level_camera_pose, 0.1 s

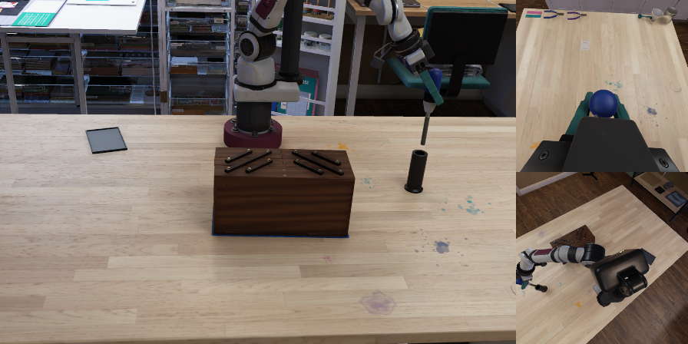R 452 547 1423, 58 82 -1, -1 -1 -100, 35. Camera 808, 2 48 88, 100 -4 0
R613637606558582499499499400035

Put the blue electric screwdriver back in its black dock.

R613644607558582499499500400025
